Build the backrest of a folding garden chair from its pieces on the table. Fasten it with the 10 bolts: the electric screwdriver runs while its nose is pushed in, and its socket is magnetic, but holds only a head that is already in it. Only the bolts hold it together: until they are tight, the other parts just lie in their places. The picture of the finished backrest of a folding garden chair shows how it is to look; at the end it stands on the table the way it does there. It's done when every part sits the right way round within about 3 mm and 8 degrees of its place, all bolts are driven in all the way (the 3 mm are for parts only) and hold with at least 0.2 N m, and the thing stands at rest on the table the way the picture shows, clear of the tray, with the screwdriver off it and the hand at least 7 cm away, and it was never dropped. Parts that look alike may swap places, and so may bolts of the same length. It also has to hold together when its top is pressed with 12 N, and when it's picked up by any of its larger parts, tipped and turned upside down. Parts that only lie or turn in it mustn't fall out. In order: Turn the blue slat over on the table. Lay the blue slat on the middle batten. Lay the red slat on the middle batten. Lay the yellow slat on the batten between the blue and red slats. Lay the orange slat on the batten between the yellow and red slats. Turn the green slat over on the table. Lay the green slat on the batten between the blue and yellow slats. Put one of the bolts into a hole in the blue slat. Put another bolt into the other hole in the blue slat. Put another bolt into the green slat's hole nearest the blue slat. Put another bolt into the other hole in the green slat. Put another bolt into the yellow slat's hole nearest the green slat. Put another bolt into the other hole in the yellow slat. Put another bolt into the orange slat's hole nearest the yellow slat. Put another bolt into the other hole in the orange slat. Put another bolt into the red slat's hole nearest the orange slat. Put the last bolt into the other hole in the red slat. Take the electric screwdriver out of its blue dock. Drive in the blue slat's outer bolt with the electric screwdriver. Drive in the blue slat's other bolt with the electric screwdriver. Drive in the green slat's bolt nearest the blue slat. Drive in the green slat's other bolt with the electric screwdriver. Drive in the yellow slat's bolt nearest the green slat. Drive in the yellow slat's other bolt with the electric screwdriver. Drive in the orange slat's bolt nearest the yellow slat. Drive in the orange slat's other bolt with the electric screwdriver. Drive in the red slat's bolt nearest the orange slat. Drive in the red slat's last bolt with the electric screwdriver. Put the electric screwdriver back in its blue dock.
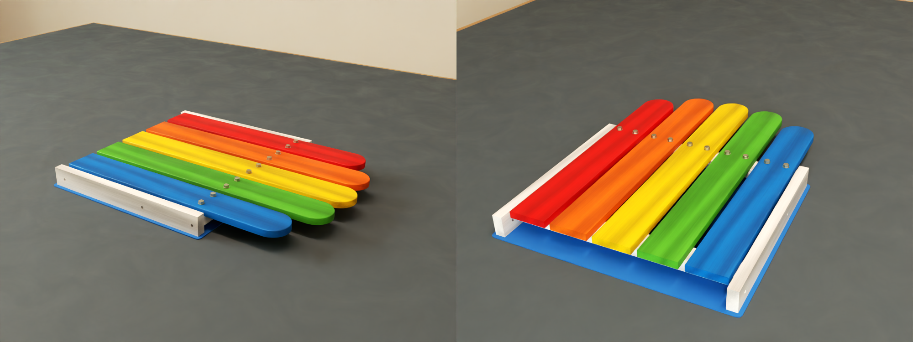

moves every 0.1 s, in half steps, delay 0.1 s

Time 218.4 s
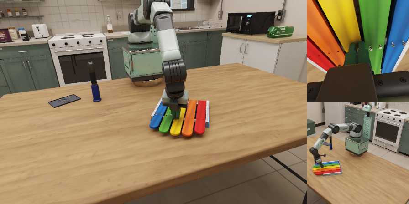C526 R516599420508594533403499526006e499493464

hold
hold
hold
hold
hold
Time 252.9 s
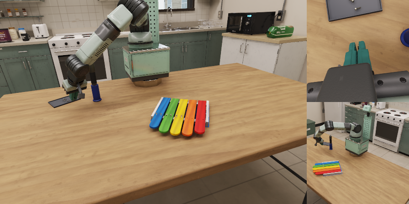C526 R395592459457582538567500574006e477490461

R568500452491470487500
R572502451491468485500
R572502455491470485500
R574502455493470485500
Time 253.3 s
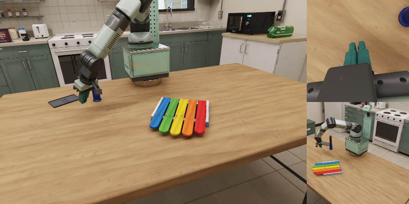C526 R411592449459589522547500588006e484480464

R573502459495470484500
R577500459494468482500
R577500461494468482500
R575500463495470484500
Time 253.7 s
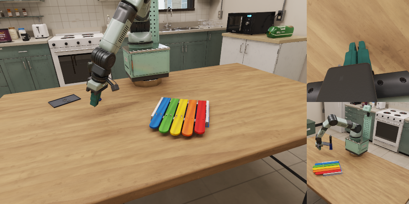C526 R428592440466594509524500597006e485472468

R575500463497470484500
R579500465498468482500
R580500473498470482500
R584498473500468482500
